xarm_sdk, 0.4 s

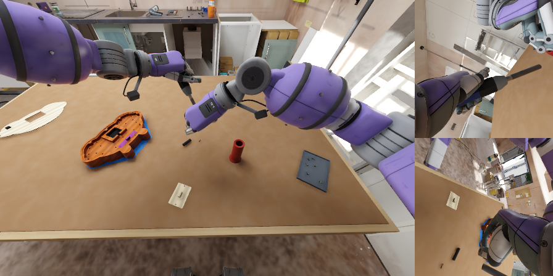R 491 36 934, 47 29 -83, -60 80 -6, 0, tips 18 40 107, 19 52 108, 7 45 63, -10 43 56. L 652 76 1007, 60 -29 -75, -13 88 -45, 0, tips 64 -96 79, 21 -42 84, 5 -38 77, -11 -31 64. Base. Head 0 50. Camera 180 0 1252, 64 0 -77, 0 -100 0
right.set_servo_cartesian([490.5, 36.1, 933.8, -175.9, 33.5, -141.0])
right.set_gripper_position(0)
right.move_thumb(18.0, 39.6, 106.6)
right.move_index(19.0, 51.5, 108.5)
right.move_middle(6.7, 45.2, 63.0)
right.move_ring(-10.2, 43.1, 55.7)
left.set_servo_cartesian([652.1, 75.7, 1007.3, -148.8, 29.2, -155.0])
left.set_gripper_position(0)
left.move_thumb(64.3, -96.3, 78.7)
left.move_index(21.4, -42.5, 84.4)
left.move_middle(5.1, -37.8, 77.2)
left.move_ring(-11.0, -31.3, 64.3)
base.move(0.0, 0.0, 0.0)
head.move(0.0, 49.9)

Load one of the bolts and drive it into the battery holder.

right.set_servo_cartesian([497.0, 32.5, 931.8, -175.9, 33.5, -141.0])
right.move_thumb(20.0, 53.7, 97.6)
right.move_index(23.0, 35.5, 95.4)
right.move_middle(6.7, 45.2, 62.9)
right.move_ring(-10.2, 43.3, 56.4)
left.set_servo_cartesian([651.6, 75.6, 1008.1, -149.0, 29.0, -155.0])
left.set_gripper_position(1)
left.move_thumb(64.2, -96.1, 80.1)
left.move_index(22.1, -42.3, 79.7)
left.move_middle(5.2, -39.1, 71.8)
left.move_ring(-11.1, -34.1, 60.5)
